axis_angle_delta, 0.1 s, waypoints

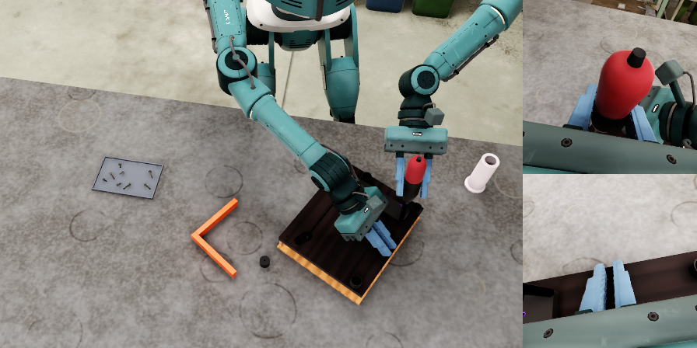R 716 69 825, 53 56 -64, 73 -68 2, 11. L 664 101 960, 85 -15 -51, -22 -97 -8, 34. Base. Camera 1154 -239 1830, -54 6 -84, 10 100 0

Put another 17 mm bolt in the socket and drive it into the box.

right position: -0.3 -0.3 -2.5; rotation: -0.72 0.69 0.03 3.0; gripper: 1.1
left position: -0.3 -1.1 -0.1; rotation: 0.13 0.22 -0.97 1.1; gripper: 1.0
base: 0.0 0.0 0.0
